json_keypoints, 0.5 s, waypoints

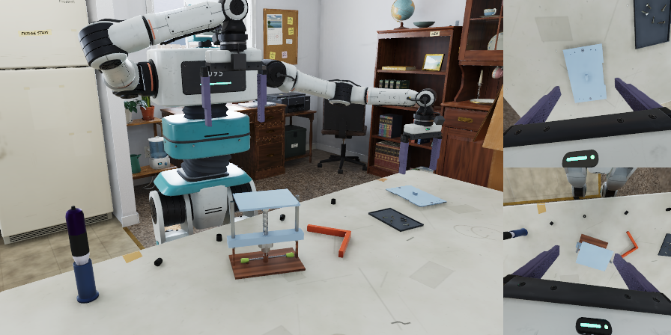R 377 -37 377, 0 0 -100, 8 100 0, 128. L 305 719 113, -1 0 -100, -11 -99 0, 128. Base. Camera 1258 -416 542, -86 41 -29, 44 90 -2
{"right": {"points": [377.0, -36.7, 496.5, 371.2, -110.8, 376.7, 382.4, 36.8, 376.3]}, "left": {"points": [305.2, 719.4, 233.1, 296.1, 645.7, 113.2, 313.0, 792.8, 113.0]}, "base": [0.0, 0.0, 0.000]}

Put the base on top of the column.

{"right": {"points": [407.1, -119.2, 440.8, 368.7, -182.5, 320.8, 445.5, -56.0, 320.7]}, "left": {"points": [305.0, 720.6, 183.4, 300.4, 683.8, 63.3, 308.8, 757.8, 63.5]}}
